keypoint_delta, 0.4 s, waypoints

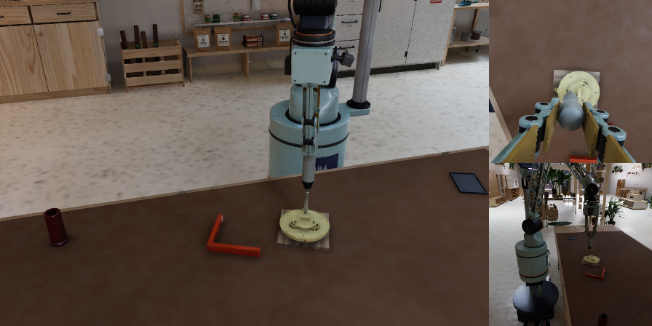R 156 486 956, 3 100 -1, -24 0 -97, 36. Base. Camera 736, 0 49 87, 100 0 0

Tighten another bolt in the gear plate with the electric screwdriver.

R499502501499500486505500510 B500500500
